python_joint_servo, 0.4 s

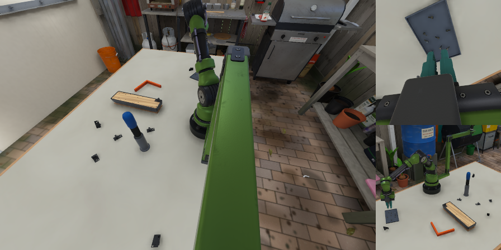R joints 55 41 -33 80 -3 79 -79, 107 -475 107, -6 3 -100, -55 -84 1, 11. Camera -3 427 540, 14 -60 -78, -97 -23 0
arm.servo_j([0.956, 0.724, -0.577, 1.405, -0.048, 1.381, -1.376])
arm.gripper.move(0.011)

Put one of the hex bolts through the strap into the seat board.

arm.servo_j([0.938, 0.664, -0.624, 1.668, 0.303, 1.018, -1.358])
